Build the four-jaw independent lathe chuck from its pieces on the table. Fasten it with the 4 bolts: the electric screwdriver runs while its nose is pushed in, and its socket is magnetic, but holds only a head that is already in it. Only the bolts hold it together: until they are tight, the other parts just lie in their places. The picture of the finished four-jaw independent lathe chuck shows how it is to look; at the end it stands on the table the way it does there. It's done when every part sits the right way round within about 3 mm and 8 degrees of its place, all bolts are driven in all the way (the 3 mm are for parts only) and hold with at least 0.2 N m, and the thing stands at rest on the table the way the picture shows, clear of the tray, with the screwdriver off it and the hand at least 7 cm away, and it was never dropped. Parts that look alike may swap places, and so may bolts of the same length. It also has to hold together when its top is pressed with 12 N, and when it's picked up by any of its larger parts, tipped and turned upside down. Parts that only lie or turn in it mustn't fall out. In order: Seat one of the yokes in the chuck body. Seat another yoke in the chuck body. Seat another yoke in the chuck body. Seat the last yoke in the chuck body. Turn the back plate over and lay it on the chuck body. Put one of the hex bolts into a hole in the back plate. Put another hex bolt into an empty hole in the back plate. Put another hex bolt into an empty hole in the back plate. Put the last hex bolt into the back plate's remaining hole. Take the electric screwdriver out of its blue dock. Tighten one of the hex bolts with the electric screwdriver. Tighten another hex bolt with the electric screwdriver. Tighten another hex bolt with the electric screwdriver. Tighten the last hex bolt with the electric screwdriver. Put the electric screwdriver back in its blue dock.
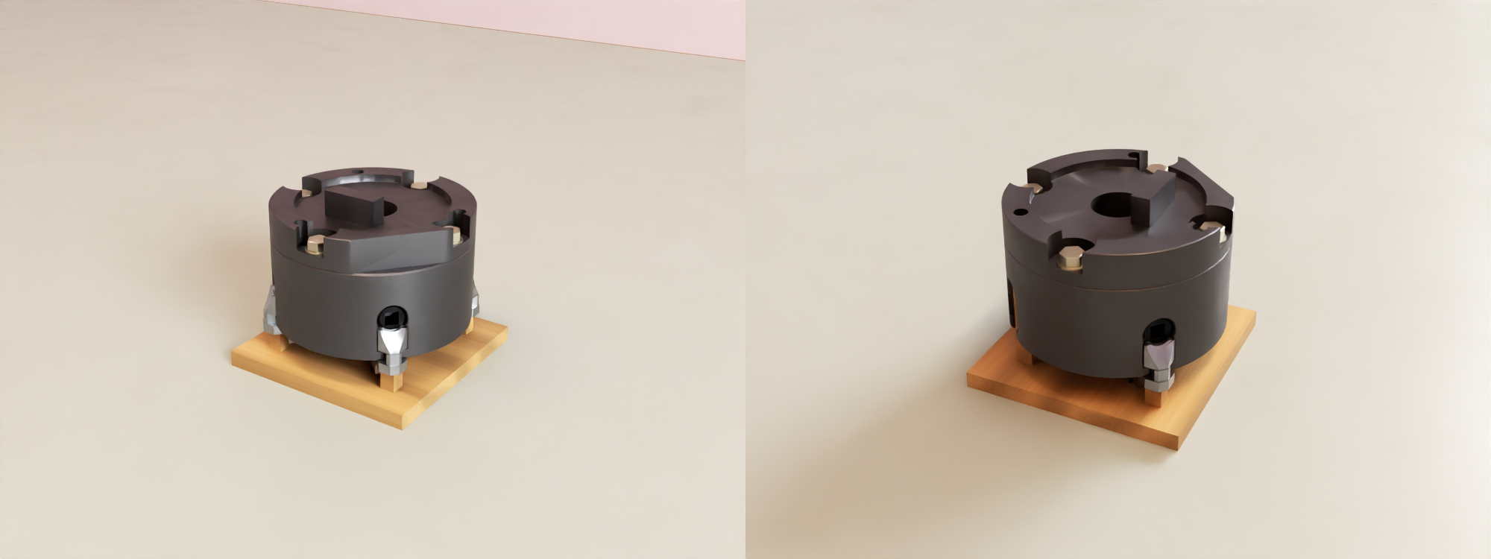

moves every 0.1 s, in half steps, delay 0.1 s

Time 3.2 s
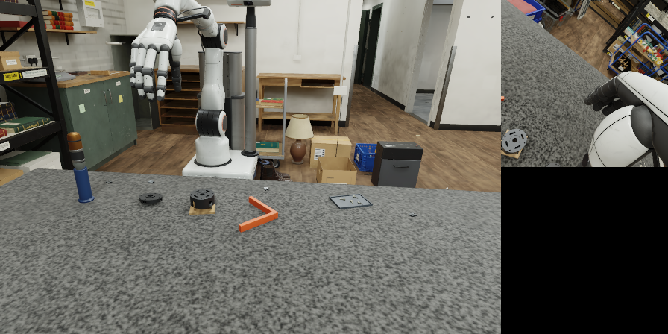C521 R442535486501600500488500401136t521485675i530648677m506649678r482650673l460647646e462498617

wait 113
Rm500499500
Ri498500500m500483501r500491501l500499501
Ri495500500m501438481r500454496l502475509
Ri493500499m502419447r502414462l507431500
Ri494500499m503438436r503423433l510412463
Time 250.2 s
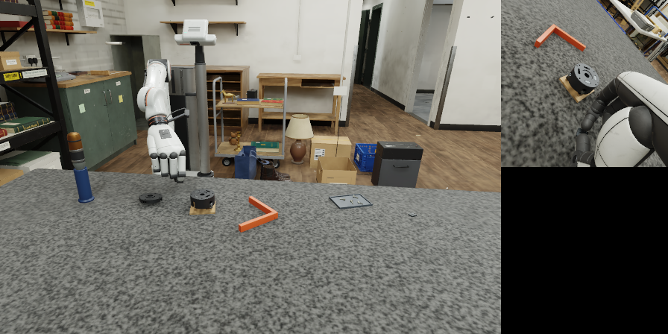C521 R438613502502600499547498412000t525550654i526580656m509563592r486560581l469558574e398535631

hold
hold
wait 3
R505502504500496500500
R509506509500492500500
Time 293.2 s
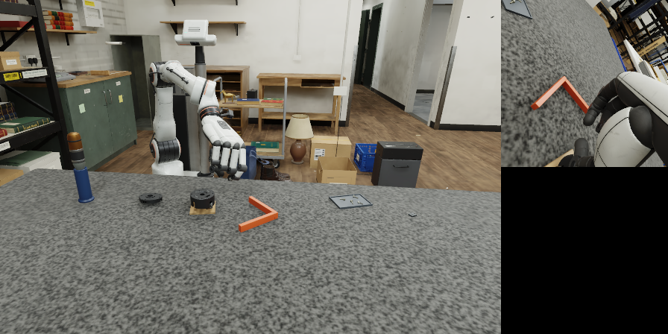C521 R486602480490598482567493426012t525543655i525590657m509562605r486557593l470556584e413537600

R599516499520512478500
R598522497519514476500
R595526499519514476500
R591526501519514476500
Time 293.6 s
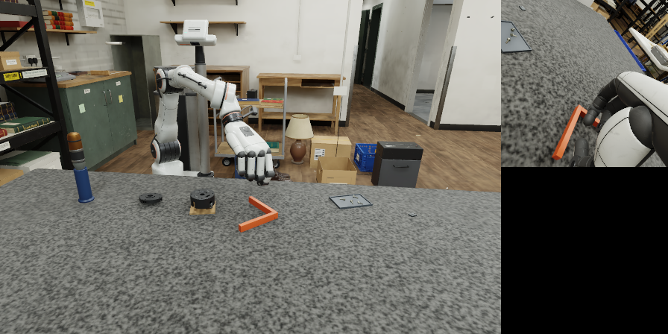C521 R509607481504600499558497419012t525543655i525590657m509562605r486557593l470556584e423542589

R588522503517512477500
R581520502514512479500
R564514502511510483500
R541508501507506487500
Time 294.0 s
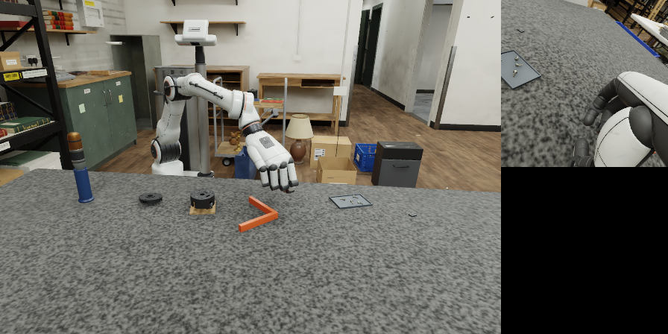C521 R527611482517598510551500414012t525543655i525590657m509562605r486557593l470556584e429547583

R522502499502504492500
hold
hold
hold
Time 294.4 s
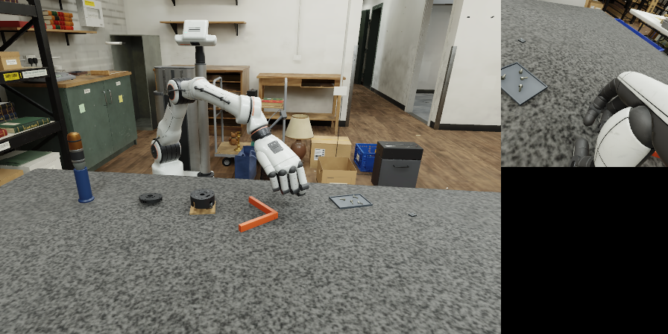C521 R533613482523596513548501412012t525543655i525590657m509562605r486557593l470556584e432549581

hold
hold
B500505500
B500516500
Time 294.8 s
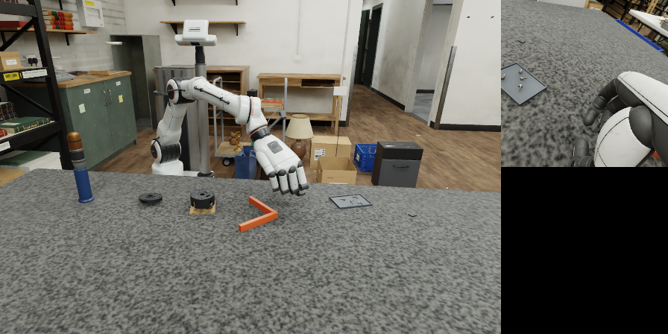C521 R534613482523596513548500412012t525543655i525590657m509562605r486557593l470556584e432549581

R501498502 B500528500
B500539500
B499548501
B499556501
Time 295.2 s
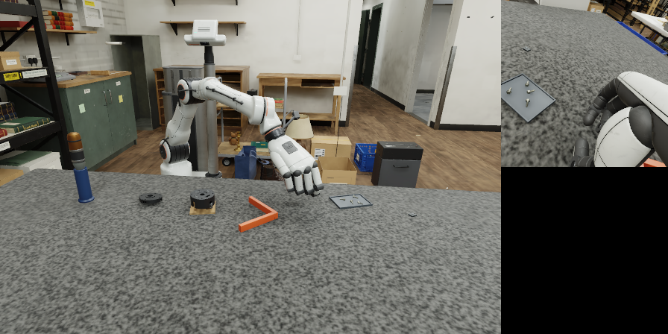C521 R547613481523596513548500412012t525543655i525590657m509562605r486557593l470556584e443549580

B499561500
B500565500
B499565501
B499563501
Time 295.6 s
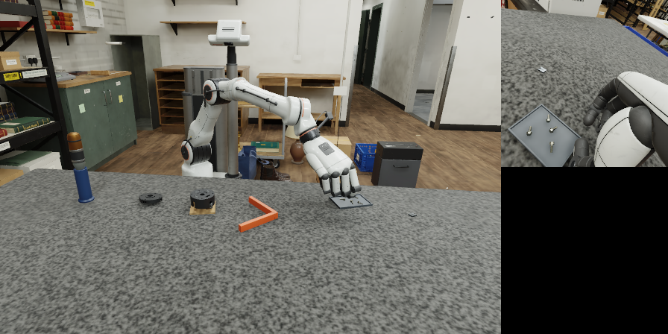C521 R578613478523596513548500412012t525543655i525591657m509562605r486557593l470556584e476549577

B499558500
B500552500
B500544501
B500534501
